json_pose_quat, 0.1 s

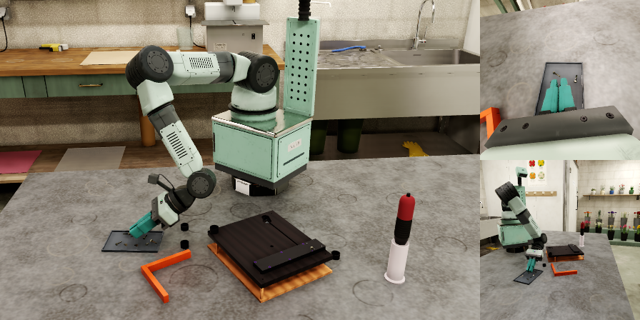R 492 -46 35, 60 -54 -58, -65 -76 4, 6. Camera 1141 840 712, -71 -58 -40, -63 78 0
{"arm": {"position": [0.492, -0.046, 0.035], "rotation": [0.174, 0.838, -0.299, 0.421], "gripper": 0.006}}

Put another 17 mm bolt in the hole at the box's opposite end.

{"arm": {"position": [0.486, -0.019, 0.052], "rotation": [0.193, 0.880, -0.185, 0.394], "gripper": 0.000}}
